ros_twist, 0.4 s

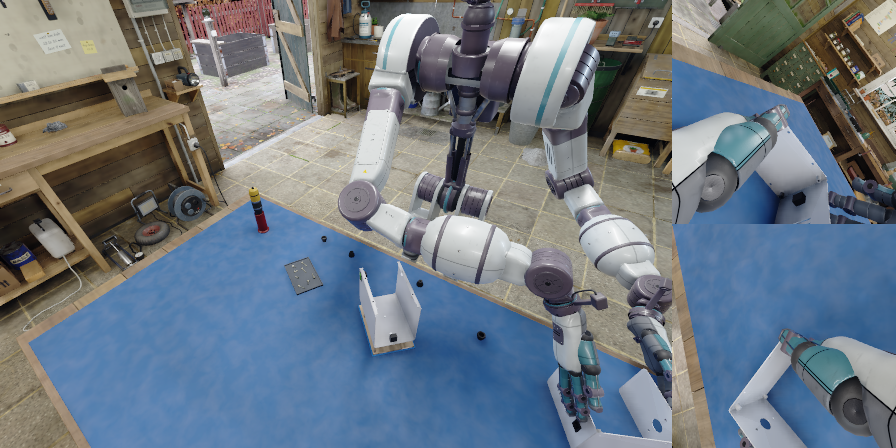R 401 529 177, -29 89 -37, 60 -13 -79, 35, tips 72 128 92, 38 177 121, 7 189 126. L 343 542 112, 76 -63 -14, -60 -77 22, 35, tips 72 -128 92, 37 -177 120, 6 -190 125. Base. Camera 967 266 843, -60 -49 -64, -60 80 -5

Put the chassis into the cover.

right_twist: {linear: {x: -0.015, y: 0.028, z: -0.002}, angular: {x: 0.01, y: 0.01, z: -0.01}}
right_gripper: {position: 0.033}
right_thumb: {thumb_x: 0.000, thumb_y: 0.000, thumb_z: 0.000}
right_index: {index_x: -0.001, index_y: -0.001, index_z: 0.001}
right_middle: {middle_x: 0.000, middle_y: 0.000, middle_z: 0.000}
left_twist: {linear: {x: 0.013, y: -0.025, z: 0.001}, angular: {x: 0.00, y: 0.00, z: 0.00}}
left_gripper: {position: 0.024}
left_thumb: {thumb_x: 0.000, thumb_y: 0.000, thumb_z: 0.000}
left_index: {index_x: 0.001, index_y: 0.001, index_z: -0.001}
left_middle: {middle_x: 0.000, middle_y: 0.000, middle_z: 0.000}
cmd_vel: {linear: {x: -0.001, y: 0.000}, angular: {z: 0.000}}
